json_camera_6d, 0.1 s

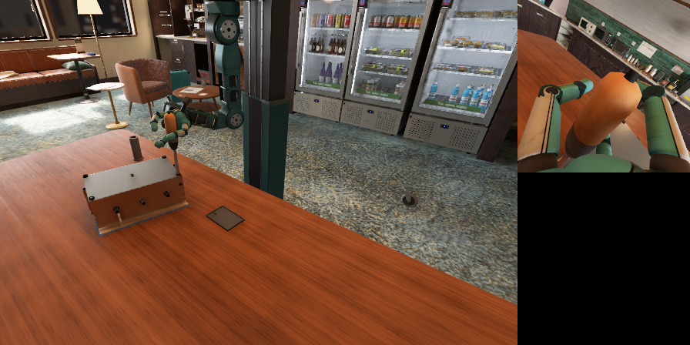R -300 -113 854, -15 50 -86, -99 -8 12, 38, tips 0 -28 152, 24 14 153, -23 13 153. Base. Camera 616, 1 -87 -50
{"arm": {"position": [-0.300, -0.113, 0.854], "rotation": [0.007, -0.865, -0.502, -0.989, -0.080, 0.123], "gripper": 0.038, "thumb": [0.000, -0.028, 0.152], "index": [0.024, 0.014, 0.153], "middle": [-0.023, 0.013, 0.153]}, "base": [0.000, 0.000, 0.000]}

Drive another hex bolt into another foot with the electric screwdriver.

{"arm": {"position": [-0.298, -0.117, 0.859], "rotation": [0.007, -0.865, -0.502, -0.989, -0.080, 0.123], "gripper": 0.042, "thumb": [0.000, -0.029, 0.152], "index": [0.025, 0.014, 0.153], "middle": [-0.026, 0.015, 0.153]}, "base": [0.000, 0.000, 0.000]}
